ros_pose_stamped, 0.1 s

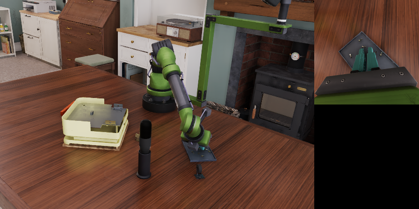R 198 372 782, -67 -18 -72, -26 97 0, 11. Camera 1057 870 1362, -70 -59 -40, -66 75 5
pose: {position: {x: 0.1976, y: 0.3721, z: 0.7816}, orientation: {x: 0.121, y: -0.918, z: 0.049, w: 0.373}}
gripper: {position: 0.0106}

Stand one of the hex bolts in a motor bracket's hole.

pose: {position: {x: 0.1974, y: 0.3721, z: 0.7814}, orientation: {x: 0.121, y: -0.919, z: 0.049, w: 0.373}}
gripper: {position: 0.0000}
